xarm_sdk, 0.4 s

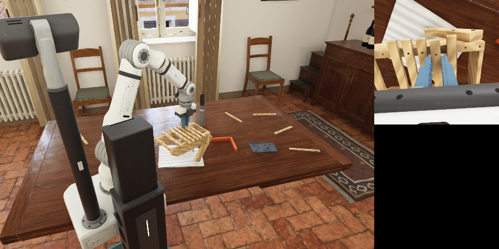R 188 -444 182, 6 1 -100, 7 -100 0, 15. Base. Camera -782 227 874, 70 -50 -50, -58 -82 0
arm.set_servo_cartesian([187.7, -444.5, 182.1, -179.8, -3.5, 3.8])
arm.set_gripper_position(116)
base.move(0.0, 0.0, 0.0)

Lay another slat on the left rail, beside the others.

arm.set_servo_cartesian([188.5, -445.8, 178.7, -179.8, -3.5, 3.8])
arm.set_gripper_position(85)
